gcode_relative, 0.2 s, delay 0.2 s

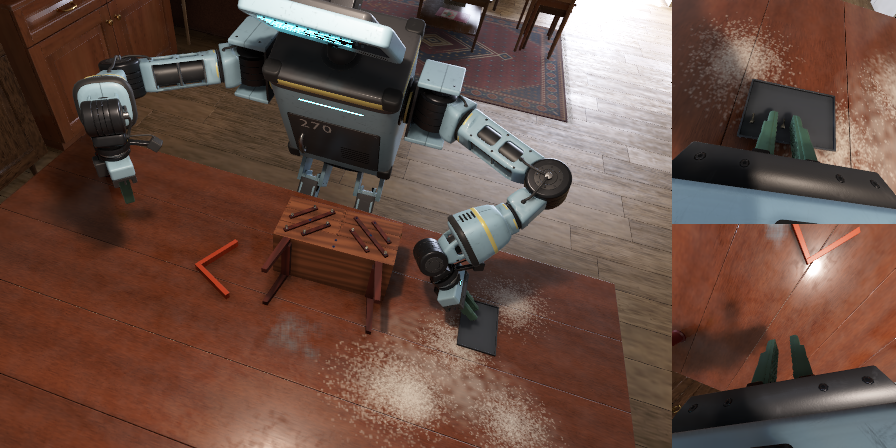R 524 -366 236, 0 0 -100, 67 74 -1, 18. L 399 482 35, 1 70 -71, 100 -1 0, 19. Base. Camera 1159 258 1019, -67 -14 -73, -30 95 9

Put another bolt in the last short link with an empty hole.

T2 G91 G1 X1.7 Y-0.5 Z-6.6 A0.1 B0.1 C0.2 S11.9
